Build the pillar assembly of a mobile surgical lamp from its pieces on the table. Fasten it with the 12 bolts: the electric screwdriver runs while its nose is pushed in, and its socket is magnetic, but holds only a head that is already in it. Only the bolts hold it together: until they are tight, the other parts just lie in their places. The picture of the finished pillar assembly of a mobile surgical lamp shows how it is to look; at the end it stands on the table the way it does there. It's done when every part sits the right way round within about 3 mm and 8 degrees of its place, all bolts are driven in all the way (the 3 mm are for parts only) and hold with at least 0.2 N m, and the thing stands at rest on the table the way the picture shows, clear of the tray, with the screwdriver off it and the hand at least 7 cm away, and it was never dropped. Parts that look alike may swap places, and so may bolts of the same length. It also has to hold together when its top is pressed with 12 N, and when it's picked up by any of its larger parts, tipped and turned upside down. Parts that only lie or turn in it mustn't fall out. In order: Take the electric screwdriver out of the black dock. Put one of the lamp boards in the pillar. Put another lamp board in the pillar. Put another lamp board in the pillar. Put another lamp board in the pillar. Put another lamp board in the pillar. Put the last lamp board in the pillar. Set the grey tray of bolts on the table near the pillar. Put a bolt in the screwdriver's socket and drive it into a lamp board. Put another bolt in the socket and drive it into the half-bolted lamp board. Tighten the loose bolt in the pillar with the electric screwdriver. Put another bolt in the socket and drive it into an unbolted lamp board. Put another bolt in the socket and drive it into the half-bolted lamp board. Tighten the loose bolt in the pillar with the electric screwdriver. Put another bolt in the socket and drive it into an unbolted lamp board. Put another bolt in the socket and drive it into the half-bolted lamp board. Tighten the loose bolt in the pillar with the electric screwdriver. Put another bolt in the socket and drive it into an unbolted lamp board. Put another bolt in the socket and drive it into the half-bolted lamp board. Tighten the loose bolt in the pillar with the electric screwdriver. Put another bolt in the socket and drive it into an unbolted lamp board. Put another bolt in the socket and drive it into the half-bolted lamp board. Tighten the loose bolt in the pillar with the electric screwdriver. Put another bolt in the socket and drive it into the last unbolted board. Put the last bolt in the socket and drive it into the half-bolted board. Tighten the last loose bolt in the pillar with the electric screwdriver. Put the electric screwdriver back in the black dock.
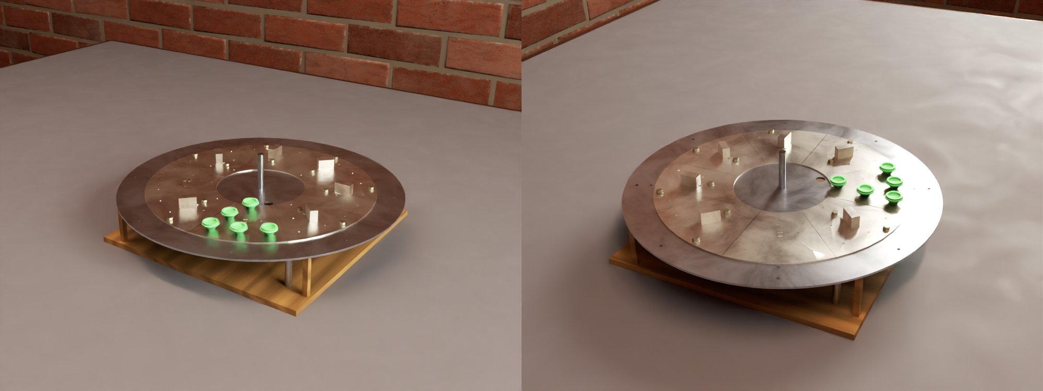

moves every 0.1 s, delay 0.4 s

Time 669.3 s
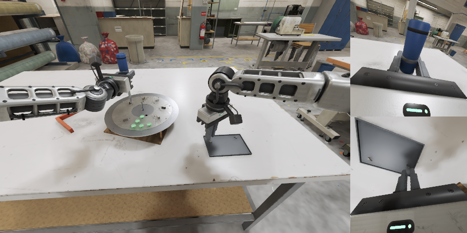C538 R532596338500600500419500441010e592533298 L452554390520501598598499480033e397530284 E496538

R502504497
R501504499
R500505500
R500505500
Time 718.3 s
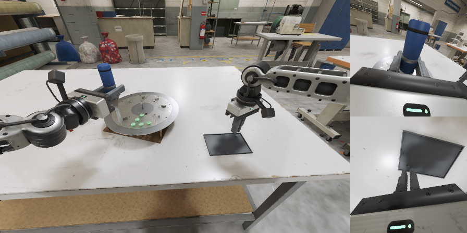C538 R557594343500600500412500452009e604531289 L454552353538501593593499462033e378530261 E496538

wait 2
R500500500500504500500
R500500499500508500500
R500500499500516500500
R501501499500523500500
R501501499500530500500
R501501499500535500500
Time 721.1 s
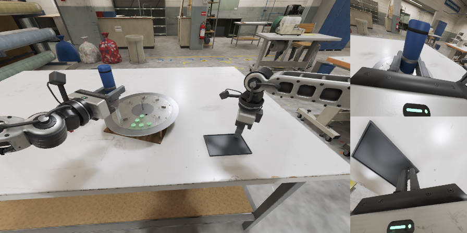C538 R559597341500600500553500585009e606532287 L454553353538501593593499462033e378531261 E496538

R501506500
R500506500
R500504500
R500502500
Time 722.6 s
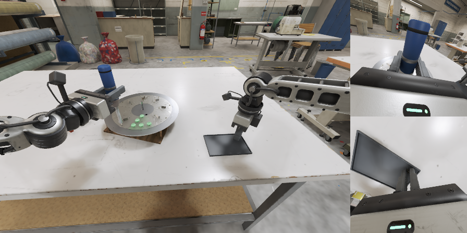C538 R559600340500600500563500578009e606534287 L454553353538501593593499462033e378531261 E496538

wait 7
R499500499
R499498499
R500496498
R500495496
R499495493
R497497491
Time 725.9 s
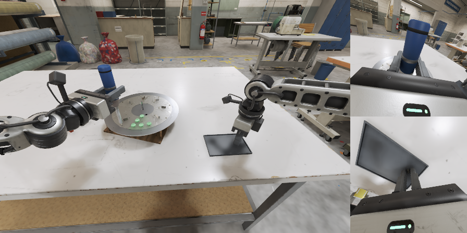C538 R557600335500600500563500577013e608534285 L454553353538501593593499462033e378531261 E496538

hold
R500498500
R500496500
R500494500
R500493500
R501492500
R501492500500502500497
R500494500500507500506
R499497501500513500500e499495500
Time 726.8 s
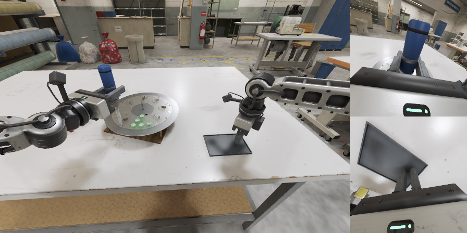C538 R557598335500600500563500577013e608533285 L454553353538501593593499462033e378531261 E496538

R499499501500521500500
R499499501500530500500
R499499500500537500500
R499500499500541500500
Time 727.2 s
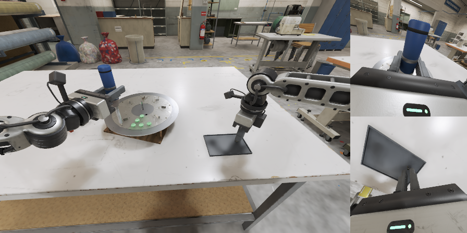C538 R557595335500600500571500571009e608531285 L454552353538501593593499462033e378530261 E496538

R498500500500543500500
R498500500500543500500
R498500501500543500500
R498499501500543500500e499496502
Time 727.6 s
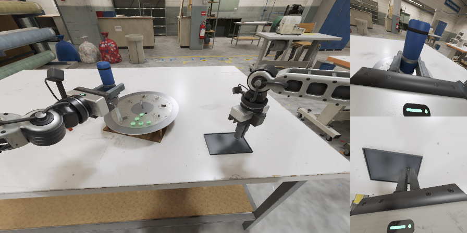C538 R557593335500600500596500527009e608530285 L454551353538501593593499462033e378530261 E496538

R499499500500543500500
R499500500500543500500
R499501500500543500500
R498499501500543500500
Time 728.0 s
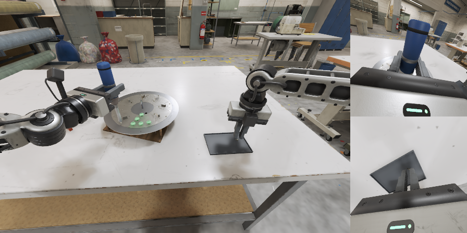C538 R556594336500600500594500465009e608531286 L454552353538501593593499462033e378530261 E496538

R498499501500543500500
R498499501500543500500e497497502
R498499501500543500500
R498499501500541500500
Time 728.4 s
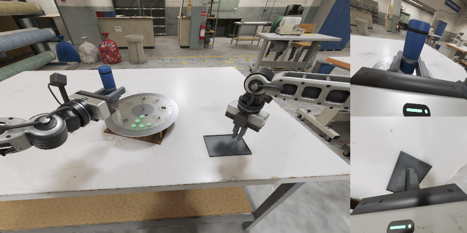C538 R556595336500600500555500416009e607532286 L454553353538501593593499462033e378531261 E496538

R498499501500537500500
R499500500500531500500
R499500500500522500500
R500500500500514500500
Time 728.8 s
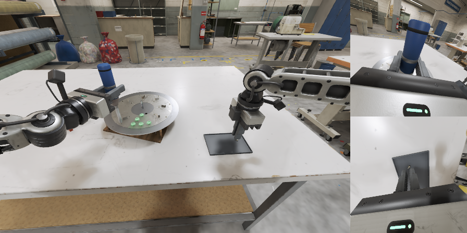C538 R555593336500600500495500400009e606529287 L454552353538501593593499462033e378530261 E496538

hold
R500500500
R500500500500500500500
hold
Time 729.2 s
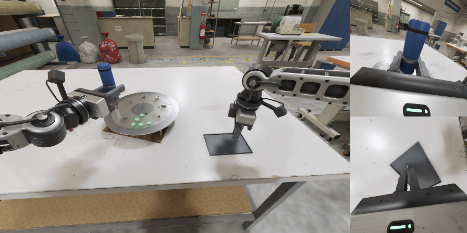C538 R554593336500600500462500408009e606529287 L454552353538501593593499462033e378530261 E496538

hold
hold
hold
hold
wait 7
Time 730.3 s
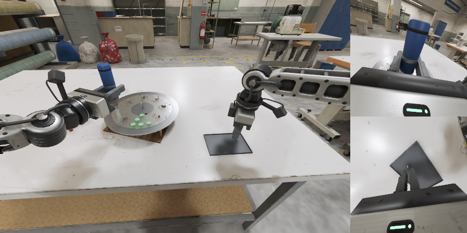C538 R554593337500600500460500408009e606529287 L454552353538501593593499462033e378530261 E496538

hold
hold
hold
hold
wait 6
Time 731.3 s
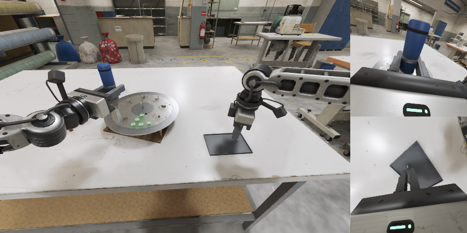C538 R554593337500600500460500408009e606529287 L454552353538501593593499462033e378530261 E496538

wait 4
R500501500
R500503500 L500500500
R500505501500499500500 L500501501
R500508501 L500502501
R500509501500499500500 L500502501
R500509501500499500500
R499508500 L499501500
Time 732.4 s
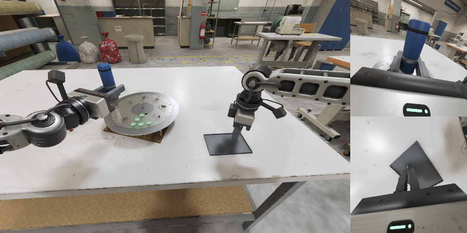C538 R554595337500600500461500408009e606530287 L454552353538501593593499462033e378530261 E496538

R500506500 L499501499
R500503500 L499501499
R500501500 L500500498
L501500499
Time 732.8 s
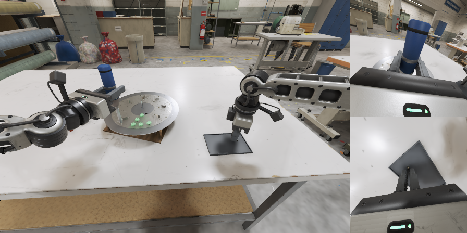C538 R554598337500600500462500408009e605531288 L454553354538500593593499462033e378531261 E496538

hold
L502500501
L501500502
hold
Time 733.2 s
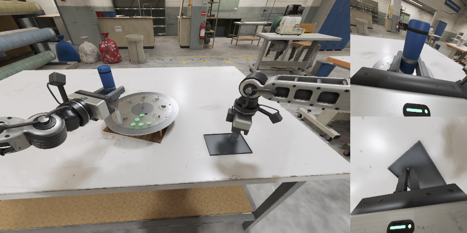C538 R554599337500600500462500408009e605532288 L453553353538500593593499462033e378531261 E496538

L500500501
L500500500
L500501500
hold
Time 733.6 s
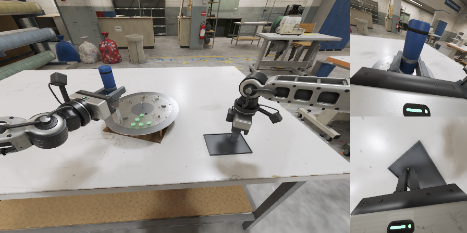C538 R554599337500600500462500408009e605532288 L454553354538501593593499462033e378531261 E496538

L499501500
L499500499
L499500499
L500501498
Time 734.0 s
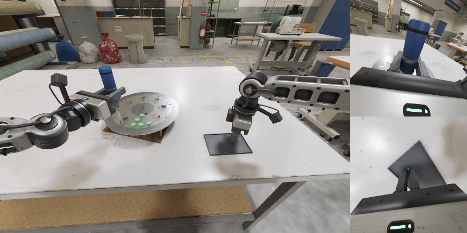C538 R554599337500600500462500408009e606532288 L454554354538501593593499462033e378531262 E496538

L501501498
L502501499
L502501501
L501501501
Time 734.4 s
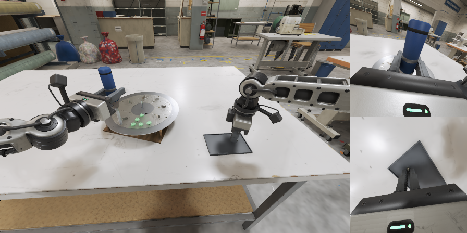C538 R554599337500600500462500408009e605532288 L453554353538500593593499462033e378532261 E496538

L500501501
hold
L499500500
hold
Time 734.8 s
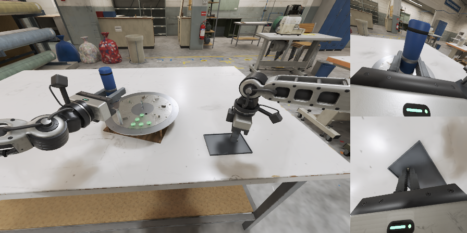C538 R554599337500600500462500408009e605532288 L454554353538501593593500462033e378532262 E496538

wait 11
R500501500500500500492
L500501500
L500503500
L500504500
L500505500
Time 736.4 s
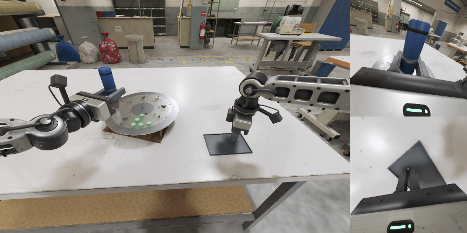C538 R554599337500600500462500408009e605532288 L453554353538500593593499462033e378532261 E496538

L500505500
hold
R500499500500499500500 L500504500
R500496500500497500500
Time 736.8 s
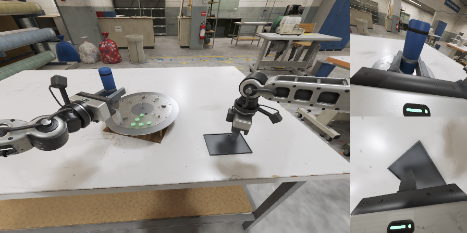C538 R554599337500600500462500408000e605532288 L453555353538500593593499462033e378532261 E496538

R499490500500491500500
R499485500500484500500e500491500
R499482500500475500500
R498480500500467500500
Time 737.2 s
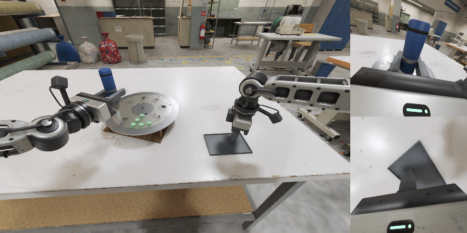C538 R554599337500600500463500407000e606532288 L453555353538500593593499462033e378532261 E496538

R495480498500462499500 L500505500
R491480496500459499500
R487482494500457500500
R485484493500457500500
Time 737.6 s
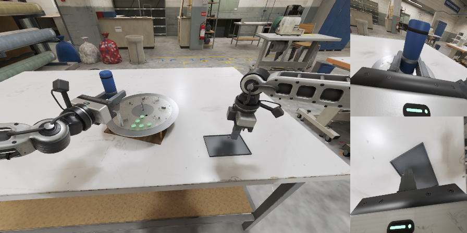C538 R554595337500600500491500400000e606530288 L453557353537500593593499463033e378534262 E496538

R485485493500457500500
R484485492500457500500e493491504 L500502500
R483485492500458500500 L500500500
R482484493500458500500 L500498500
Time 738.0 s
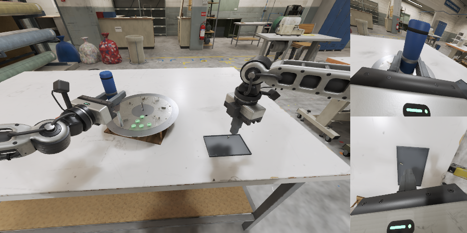C538 R549586335500600500549500413000e604528289 L453557353538500593593499462033e378533262 E496538

R483483493500457500500
R483484493500457500500
R484485493500457500500
R484486493500457500500
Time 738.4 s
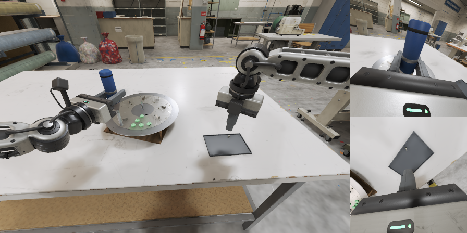C538 R542578332500600501591500459000e601524290 L453556353538500593593499462033e378533261 E496538

R484486492500458500500
R484486492500458500500e490493505
R484486492500457500500
R485487492500459500500
